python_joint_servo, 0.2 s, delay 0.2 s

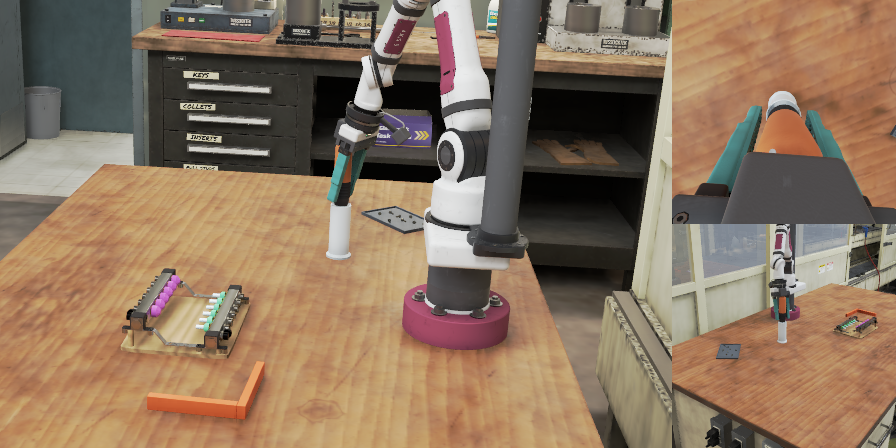R joints 61 17 125 10 30 -55, 204 -303 128, 22 -13 -97, -50 -87 0, 44. Camera 150 1472 652, 3 -95 -31, -100 -5 5
arm.servo_j([1.072, 0.302, 2.188, 0.182, 0.519, -0.956])
arm.gripper.move(0.044)

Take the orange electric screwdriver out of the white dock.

arm.servo_j([1.072, 0.303, 2.189, 0.185, 0.517, -0.958])
arm.gripper.move(0.004)
